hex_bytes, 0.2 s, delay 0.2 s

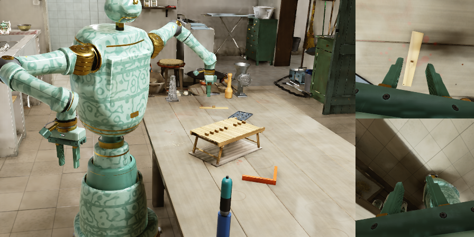R -340 569 1137, 0 100 0, -95 0 31, 44. L 204 654 2288, 1 100 0, -1 0 100, 44. Base. Camera 1507, 1 34 94, 100 -2 0

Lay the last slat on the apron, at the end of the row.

8008008008008008009A675E7FD8D17FA8087E8BDF800800800
